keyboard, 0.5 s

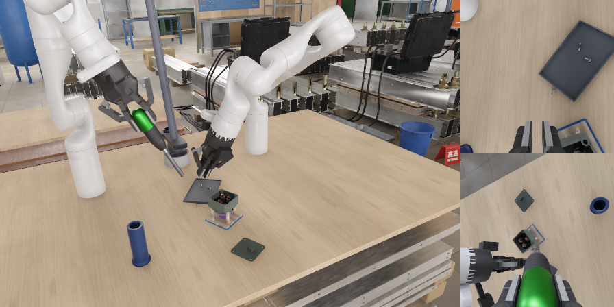R -217 260 756, 43 90 8, -88 43 -18, 32. L -89 457 860, -42 89 16, 83 31 46, 10. Camera 605, -1 43 90, 100 3 0

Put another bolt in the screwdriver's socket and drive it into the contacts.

R> a3 r1 s2 x32 L> a33 f50 w31 k21 e19 l16
